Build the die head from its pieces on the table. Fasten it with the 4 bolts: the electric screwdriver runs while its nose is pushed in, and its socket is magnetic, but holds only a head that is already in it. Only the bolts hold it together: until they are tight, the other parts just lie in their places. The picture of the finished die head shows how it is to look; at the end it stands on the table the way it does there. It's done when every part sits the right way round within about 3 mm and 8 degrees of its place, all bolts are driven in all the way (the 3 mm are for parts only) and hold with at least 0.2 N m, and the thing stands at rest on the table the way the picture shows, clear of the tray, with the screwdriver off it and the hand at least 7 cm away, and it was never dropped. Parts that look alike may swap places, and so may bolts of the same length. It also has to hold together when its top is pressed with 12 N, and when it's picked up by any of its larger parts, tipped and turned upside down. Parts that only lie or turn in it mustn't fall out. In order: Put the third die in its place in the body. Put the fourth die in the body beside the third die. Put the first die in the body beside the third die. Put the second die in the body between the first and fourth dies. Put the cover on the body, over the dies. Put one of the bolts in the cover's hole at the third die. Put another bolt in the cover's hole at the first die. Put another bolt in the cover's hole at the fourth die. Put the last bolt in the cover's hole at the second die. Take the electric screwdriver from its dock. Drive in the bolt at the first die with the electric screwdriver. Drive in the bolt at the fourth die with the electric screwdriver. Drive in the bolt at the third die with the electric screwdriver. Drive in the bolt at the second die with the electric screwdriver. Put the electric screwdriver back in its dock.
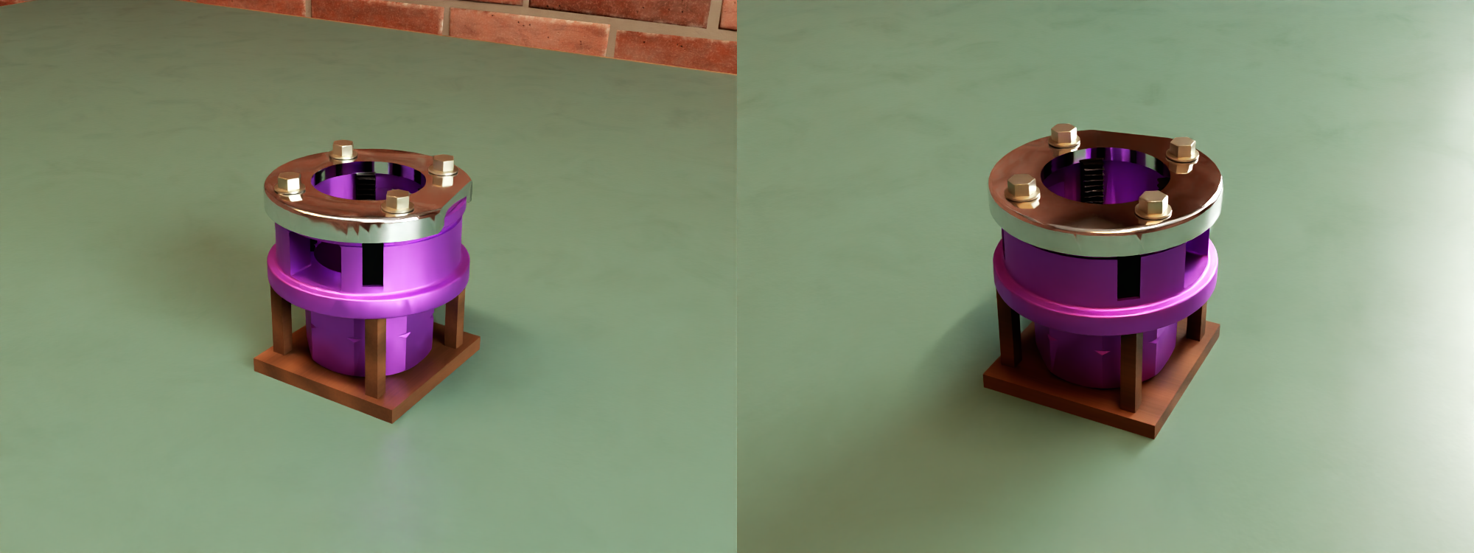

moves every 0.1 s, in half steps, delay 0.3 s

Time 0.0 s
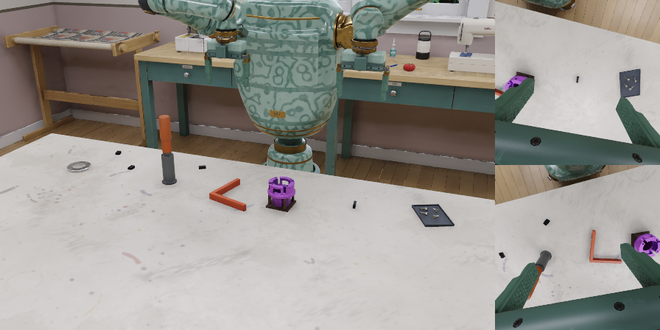C523 R486601636499600499593500463110e427542677 L581603601500600500592500462110e639528639

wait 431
B500500501
B503499511
B508496528
R501500498 L501500498 B513494544
B515494554
B515493556
B514494548
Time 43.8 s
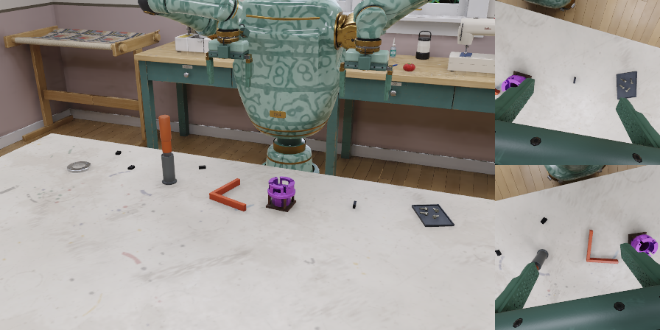C523 R489601631499600499595500468110e428542666 L586603602500600500594500467110e642528644

B510496534
B504498516
hold
hold
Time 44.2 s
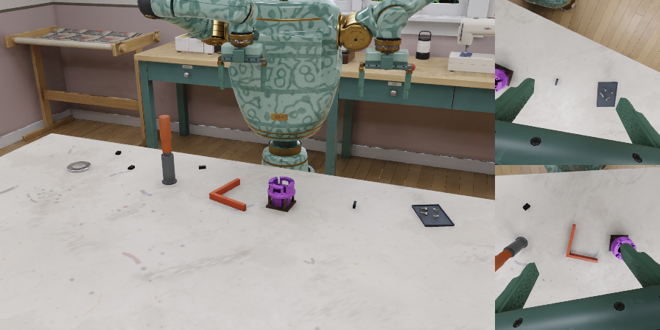C523 R499601619499600499599500483110e433542646 L599603605500600500598500482110e648528655

hold
hold
hold
hold
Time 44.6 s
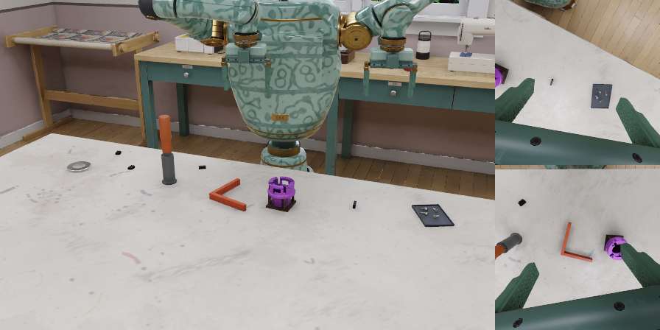C523 R500601619499600499599500485110e434542645 L600603606500600500599500483110e648528656

hold
hold
hold
hold
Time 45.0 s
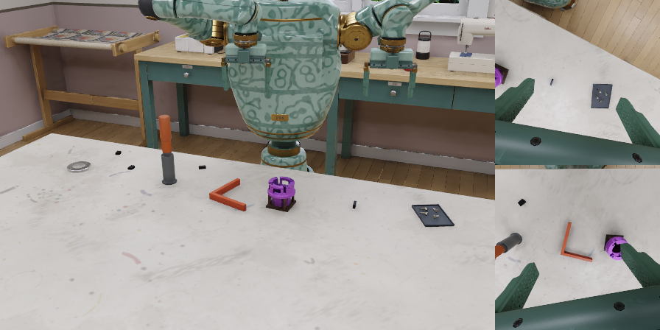C523 R500601619499600499599500485110e434542645 L600603606500600500599500483110e648528656

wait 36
R497500501500502500500
R492500503502508501500
R484502507504516500492
R474504511505526498500
R465504512507532499494
R462502513507536499500
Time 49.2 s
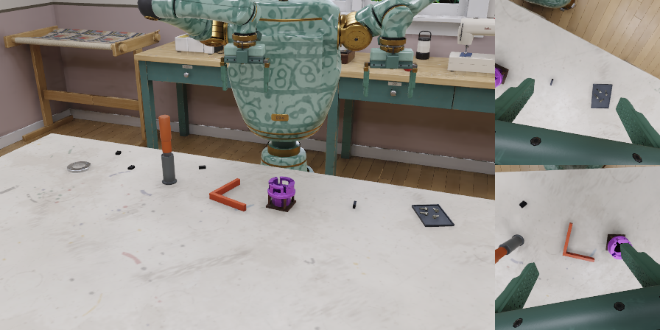C523 R498601619499600501598501478102e432542646 L600603606500600500599500483110e648528656

R462504513507536499494
R462504513508536501500
R462504515510536502494
R462504513508536501500
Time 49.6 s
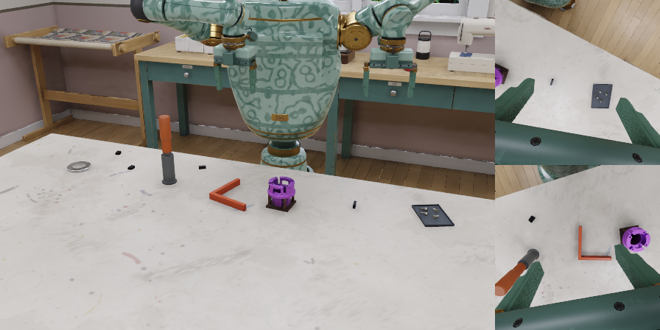C523 R491602622502600506589501454090e425545650 L600603606500600500599500483110e648528656

R462506513508536501494
R462506515510538502500
R462504515510536502494
R461502512510536502500
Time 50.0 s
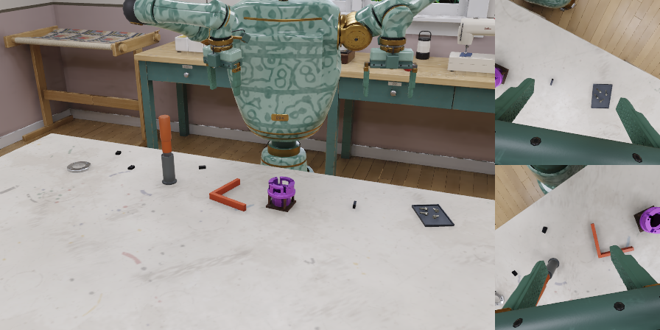C523 R483603624503599511575505434078e420547654 L600603606500600500599500483110e648528656

R461504512511536505494
R460504514511536505500
R460504514510536506495
R462504513510536506500
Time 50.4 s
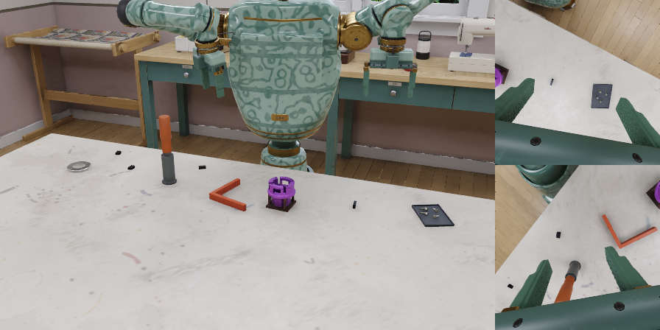C523 R475604627506598517553512416066e414549659 L600603606500600500599500483110e648528656

R462506513510536506494
R462506513510536506500
R462504513510534506494
R462504513512534507500
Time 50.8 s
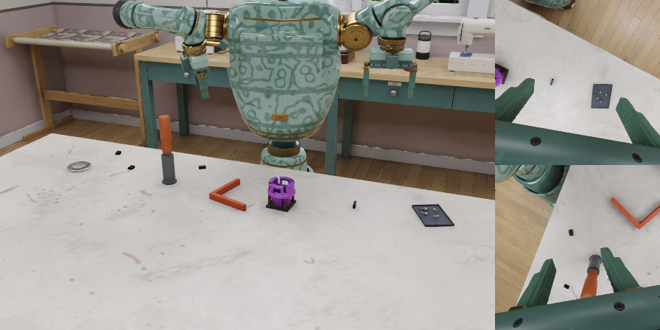C523 R467605630508597523528521406055e409551665 L600603606500600500599500483110e648528656

R462504515512534507494
R462504515511534509500
R462504515511534509497
R462504513511534509500
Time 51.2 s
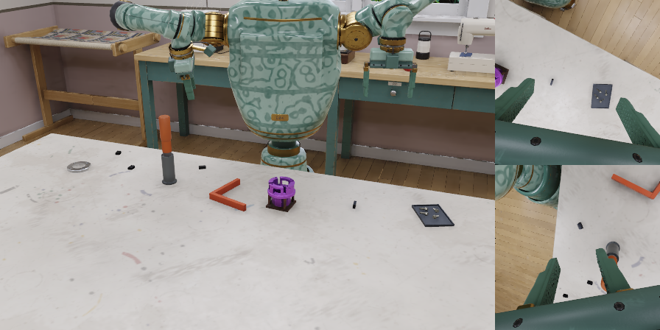C523 R458607633510595530501530404043e405553670 L600603606500600500599500483110e648528656

R462504513513534510500
R462504513513534512500
R462506513513534512500
R462508513513532512500
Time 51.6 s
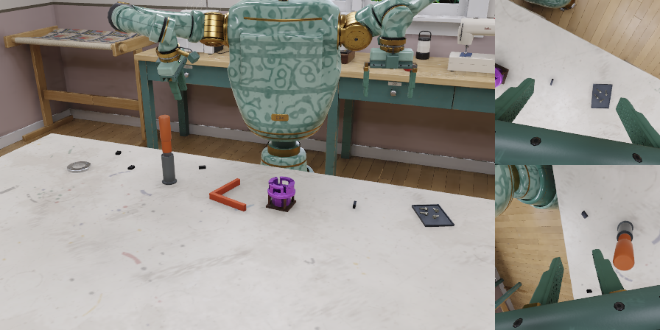C523 R450608635513593535474537411040e402555676 L600603606500600500599500483110e648528656

R461514512513532512500
R462520513514532512500
R462526513514534514500
R462528513514532514500
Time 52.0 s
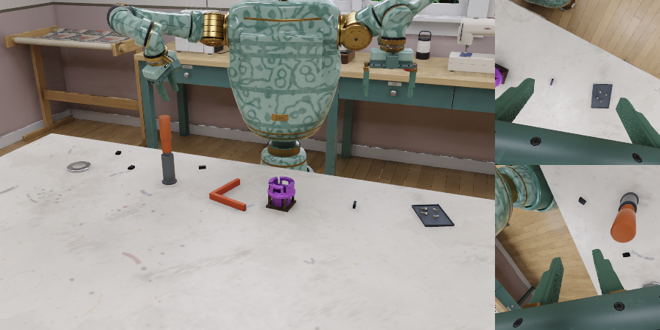C523 R441610638515590541446542427040e400557681 L600603606500600500599500483110e648528656

R462530513514532514500
R462530513514532514500
R462530513514532514500
R462530513514530514500
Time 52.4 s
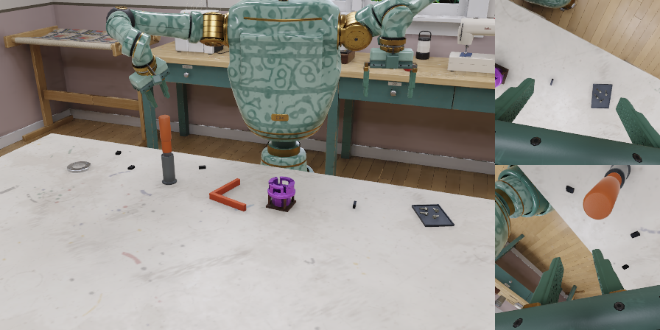C523 R433616641517587547426543448040e398560683 L600603606500600500599500483110e648528656

R462530513513530516500
R462530513515530517500
R462530513515530517500
R462530513515530517500
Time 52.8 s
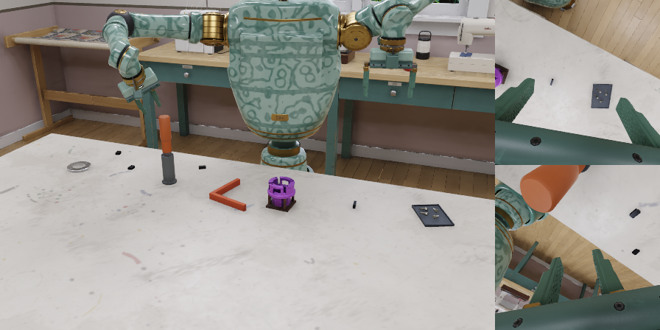C523 R424623643520584551412538472040e397563685 L600603606500600500599500483110e648528656

R462534515514530519500
R462542513514530519500
R464558513515528517500
R466578510515524517500e508524475
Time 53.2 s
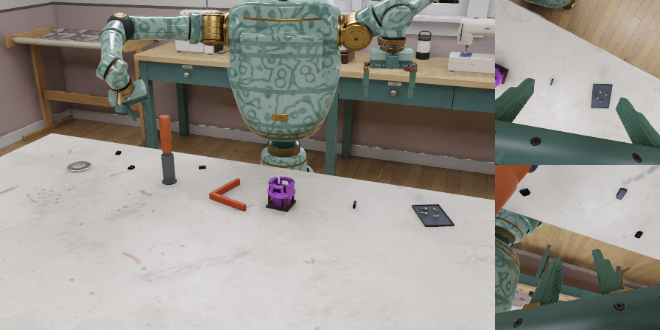C523 R416630646522580556404528498040e397566685 L600603606500600500599500483110e648528656

R468594509513524516500
R471600508511522515500
R472600510509520515500
R475594507507516514500
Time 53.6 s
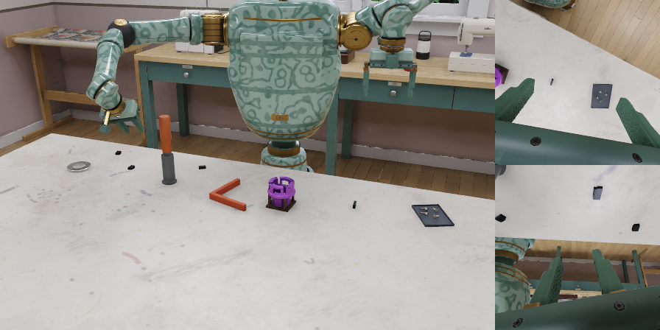C523 R409644647524576560403516517040e398570682 L600603606500600500599500483110e648528656

R480580507506514511500
R485554505503510508500
R492532503502506505500
R497514501
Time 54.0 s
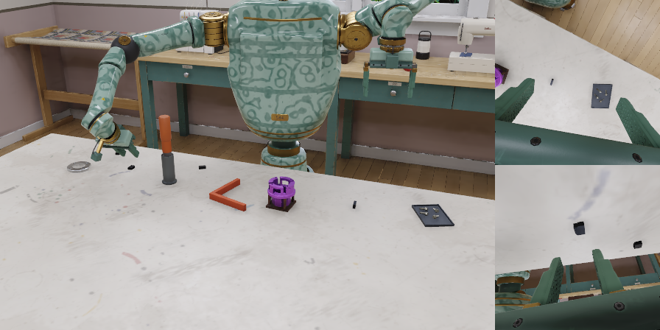C523 R403667649525573563406503534040e403583672 L600603606500600500599500483110e648528656

hold
hold
hold
hold
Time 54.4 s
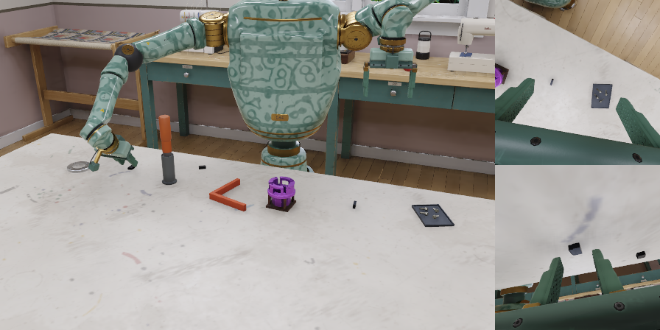C523 R402672650526573563407501537040e405587670 L600603606500600500599500483110e648528656

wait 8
R500498500500500500486
R501502503
R502506505
R503508508
R503508508
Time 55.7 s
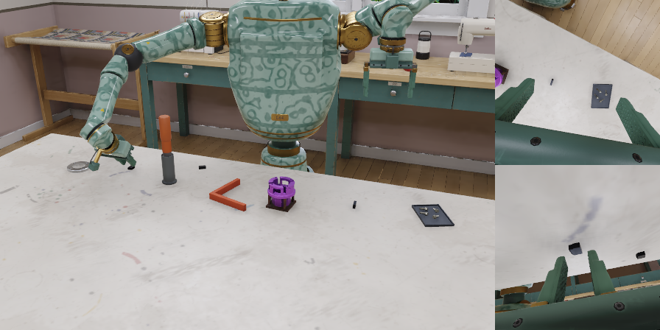C523 R402672650525573563407501536026e405587671 L600603606500600500599500483110e648528656

R502510505
R502510505
R502506505
R501504503
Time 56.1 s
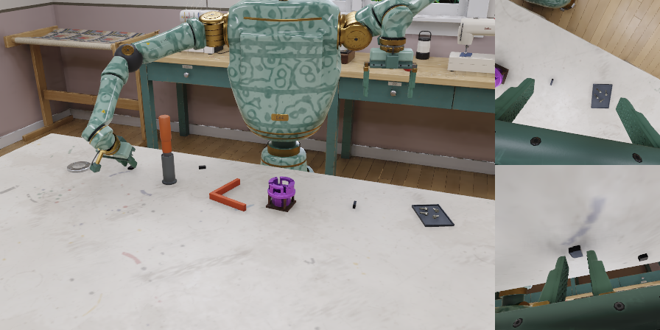C523 R402674651525573563407501536026e405588671 L600603606500600500599500483110e648528656

R500504500
R500504500
hold
R500500500
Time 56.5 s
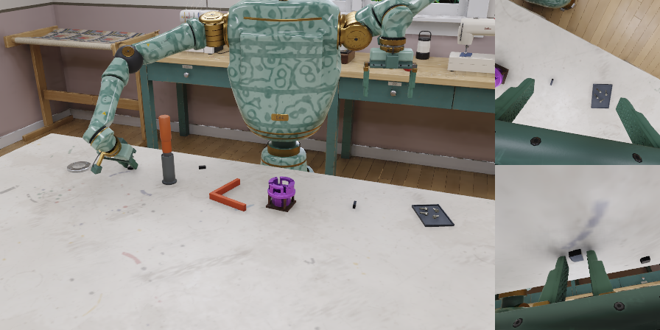C523 R403675652525573563407501536026e405588671 L600603606500600500599500483110e648528656

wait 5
R499500502498500499474
hold
R502500501500500500500
hold
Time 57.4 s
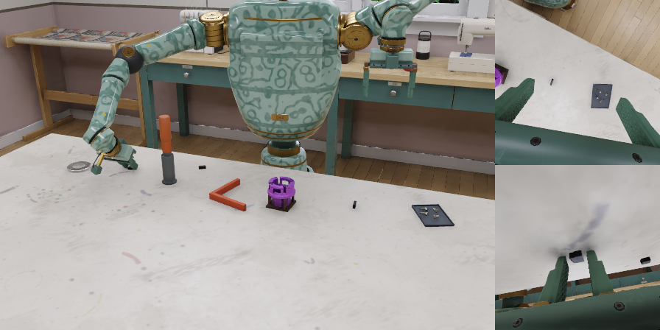C523 R402675652525573563407501536018e405588671 L600603606500600500599500483110e648528656

hold
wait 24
R500496500
R504480502498500499500
R509460499495498496500
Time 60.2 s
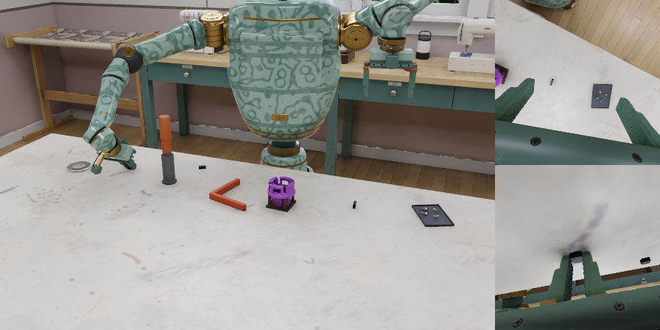C523 R403675652525573563407501536015e405588671 L600603606500600500599500483110e648528656

R525438497491494490500
R542422493486490481500
R551412493483488478500
R551408491483488478500
